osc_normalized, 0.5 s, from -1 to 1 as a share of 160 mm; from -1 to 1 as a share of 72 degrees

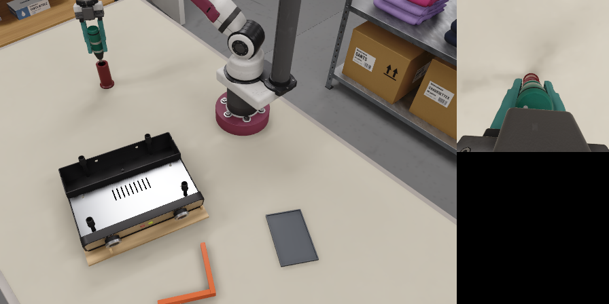R 246 -410 153, 15 26 -95, 87 -50 0, 34. Camera 692 695 970, -44 -48 -76, -75 66 1

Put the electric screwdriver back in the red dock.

[-0.002, -0.002, -0.181, 0.000, 0.000, 0.000, 1.00]
